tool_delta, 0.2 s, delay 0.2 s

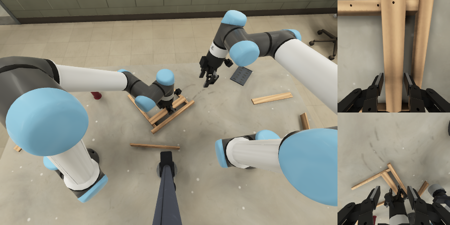R 171 613 488, -19 97 -13, 20 -9 -97, 59. L -12 802 425, 0 100 0, 63 0 -78, 45. Camera 844, 0 89 45, 100 0 0

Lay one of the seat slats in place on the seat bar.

R500500500 L501497486500500513500
